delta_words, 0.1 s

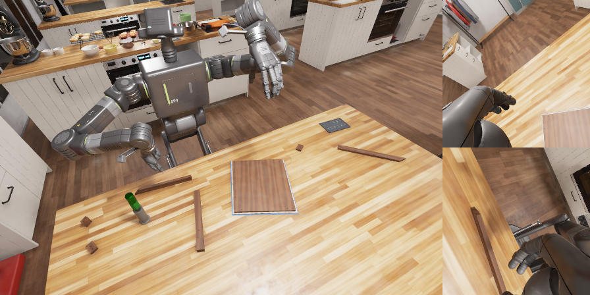R -325 688 610, 37 92 -11, -66 35 66, 32, tips 15 24 124, 24 70 125, 6 71 125, -10 40 66, -21 39 59. L 106 360 662, 0 100 0, -41 0 91, 96, tips 15 12 123, 21 -106 124, 4 -106 125, -13 -107 122, -28 -104 102. Base. Camera 850, -5 69 72, 100 7 0

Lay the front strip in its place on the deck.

R left 7 down 12 away 6 tipaway 3 cw 8 tipleft 5 open 1t500500500i500500500m500500500r500500500l500500500 L right 0 B500500500
